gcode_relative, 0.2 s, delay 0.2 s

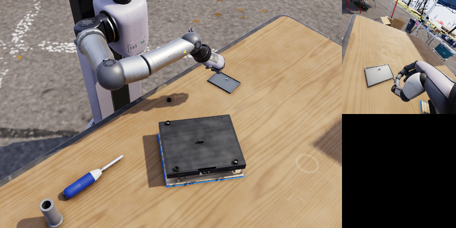R 386 152 880, -24 19 -95, 72 69 -5, 0, tips 15 33 90, 16 43 92, 6 37 55, -9 35 50. Base. Camera 1015 -624 1788, -48 43 -77, 66 75 1

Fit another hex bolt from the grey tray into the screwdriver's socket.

G91 G1 X-0.5 Y0.9 Z0.1
M100 (base) 3.7 -6.6 0.0
